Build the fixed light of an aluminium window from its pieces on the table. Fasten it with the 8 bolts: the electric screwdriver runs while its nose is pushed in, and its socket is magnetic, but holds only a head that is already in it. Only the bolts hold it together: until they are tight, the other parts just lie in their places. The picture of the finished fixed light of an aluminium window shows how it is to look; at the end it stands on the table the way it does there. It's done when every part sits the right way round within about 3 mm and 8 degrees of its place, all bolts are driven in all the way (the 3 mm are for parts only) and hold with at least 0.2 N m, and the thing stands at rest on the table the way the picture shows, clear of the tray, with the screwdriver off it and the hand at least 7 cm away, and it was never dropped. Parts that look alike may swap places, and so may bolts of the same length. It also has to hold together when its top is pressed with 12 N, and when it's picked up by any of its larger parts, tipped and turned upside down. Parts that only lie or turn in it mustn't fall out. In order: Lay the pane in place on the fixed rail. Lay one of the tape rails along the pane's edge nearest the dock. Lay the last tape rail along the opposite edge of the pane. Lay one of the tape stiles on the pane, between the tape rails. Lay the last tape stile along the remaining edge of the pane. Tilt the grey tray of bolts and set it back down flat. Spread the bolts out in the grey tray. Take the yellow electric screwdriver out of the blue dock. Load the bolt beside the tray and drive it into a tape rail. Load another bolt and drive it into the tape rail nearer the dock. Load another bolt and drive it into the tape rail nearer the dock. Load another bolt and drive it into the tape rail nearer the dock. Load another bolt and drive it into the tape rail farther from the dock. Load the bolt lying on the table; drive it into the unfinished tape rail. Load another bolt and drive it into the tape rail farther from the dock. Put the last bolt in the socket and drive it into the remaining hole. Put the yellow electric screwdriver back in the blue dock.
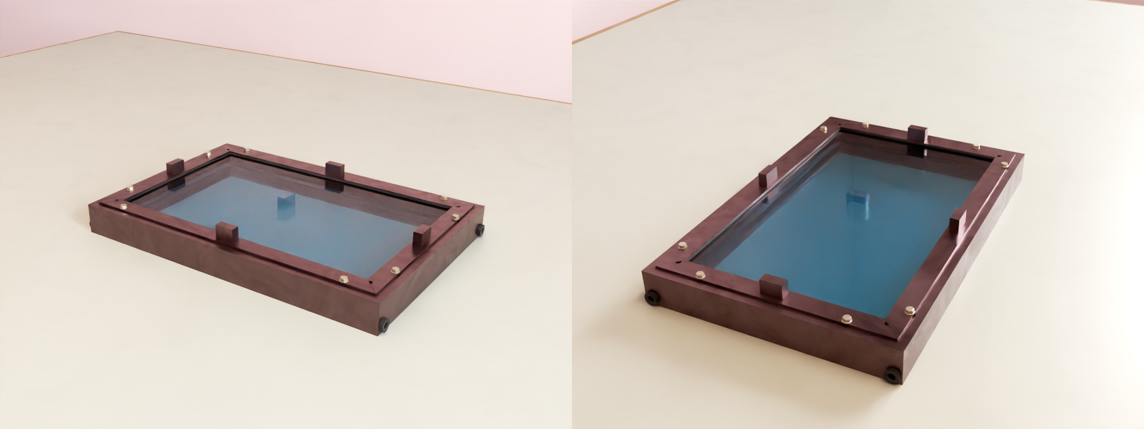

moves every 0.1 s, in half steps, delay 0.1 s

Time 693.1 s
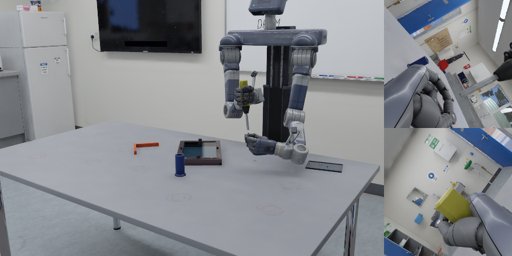C514 R561563656523486404403493477000t536564603i520535571m505534571r491529568l480528566e556606778 L560612670438476575577503564000t518460606i520448608m506455562r490457556l478458551e625606721

hold
hold
hold
hold
Rl498512479
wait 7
L501496502t501494497i501507496m500500501l500500501
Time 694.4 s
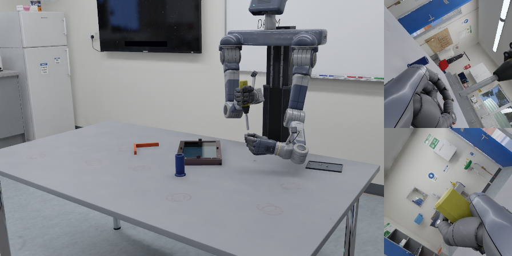C514 R561563656523486404403493477000t536564603i520535571m505534571r491529568l479528566e556606778 L560612670438476575577503564000t518460606i520448608m506455562r490457556l478458551e625606721

L503492500500500497500t501489494i502512492r500501501l500501501
L503488497499500496500t502485491i503515489
L503488500t502485490
L501488502t502484490i503516488r500499499l501500500
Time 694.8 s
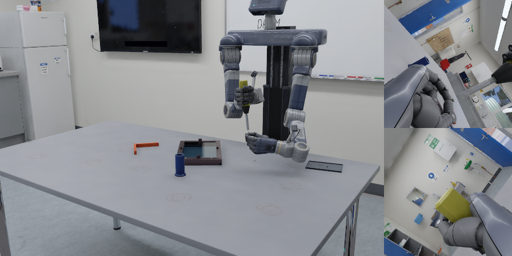C514 R561563656523486404403493477000t536564603i520535571m505534571r491529568l479528566e556606778 L560610669438477575577501564000t518460606i519449608m506455563r490458557l478459552e625606722

L500488503
Rm500511484l499512479 L500490503m500500499l500499499
L498494504
hold
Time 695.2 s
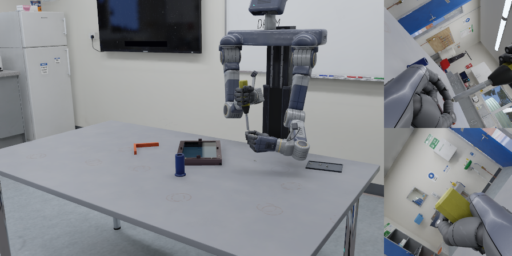C514 R561563656523486404403493477000t536564603i520535571m506534571r491529568l479528566e556606778 L560608669438477575577501564000t518460606i519449608m506455563r490457556l478458551e625606722

L497496505
L497494505
Rm500511485 L497494505
L495494504
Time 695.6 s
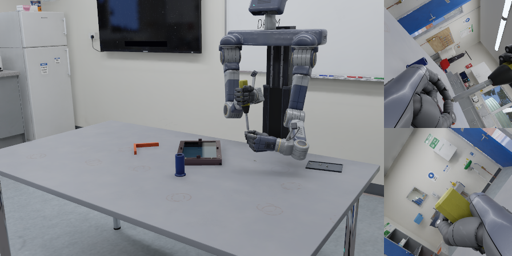C514 R561563656523486404403493477000t536564603i520535571m506534571r491529568l480528566e556606778 L560608669438477575577501564000t518460606i519449608m506455562r490457556l478458551e625607722

L498494504499500498500
L498496504496500495500
L500496503495500491500
L501494502494500490500
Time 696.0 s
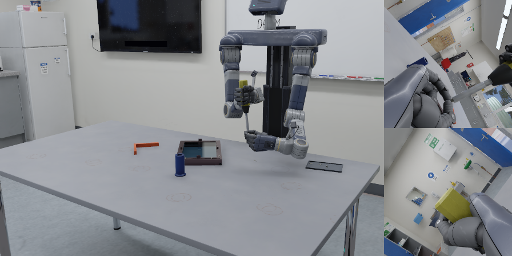C514 R560563656524486404403493477000t536564603i520535571m506534571r491529568l480528566e556606778 L559608669437481575577500564000t517460606i519449608m506455562r490457556l478458551e625607723

R501498504499500498500 L503494500491500486500t503484490
L503494500490500485500
L503494500493500488500
R500500503l498512479 L503494500494500492500
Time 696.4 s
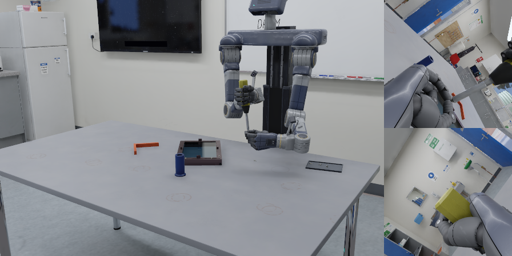C514 R561562656524486404403493477000t536564603i520535571m506534571r491529568l480528566e556606778 L560608669436490576577496564000t517460606i519449608m506455562r490457556l478458551e626607723

L501496502497500497500
L498494504501500502500
hold
L498492504
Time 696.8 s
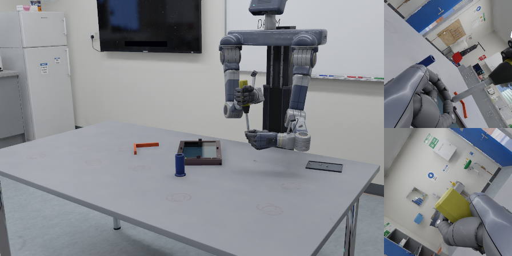C514 R561563656523486404403493477000t536564603i520535571m506534571r491529568l479528566e556606778 L560608669436492576577496564000t517460606i519449608m506455562r490457556l478458551e626607723

L498488507
L498486507498500501500i504516487
L498488507500500503500
hold
